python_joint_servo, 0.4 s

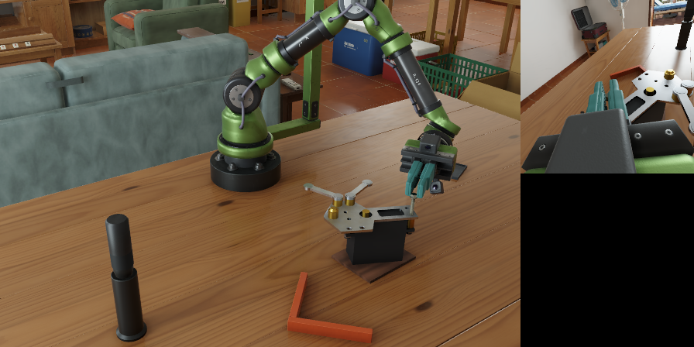R joints -50 45 -17 101 -101 94 116, 456 74 153, 50 -86 -13, -86 -50 -1, 9. Camera 1062 -653 647, -74 49 -46, 55 84 0
arm.servo_j([-0.869, 0.788, -0.292, 1.770, -1.758, 1.646, 2.017])
arm.gripper.move(0.009)

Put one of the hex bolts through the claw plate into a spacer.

arm.servo_j([-0.866, 0.803, -0.288, 1.767, -1.756, 1.643, 2.031])
arm.gripper.move(0.000)
